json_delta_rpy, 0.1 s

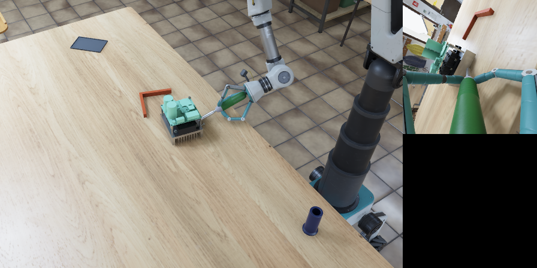R 402 -378 33, 88 -25 -40, -38 11 -92, 22, tips 0 -18 165, 14 7 165, -15 8 165. Base. Camera 1096 591 1141, -38 -58 -72, -84 54 1

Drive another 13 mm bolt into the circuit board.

{"arm": {"position": {"x": -2.2, "y": 0.2, "z": 2.0}, "grip": 0.04}}
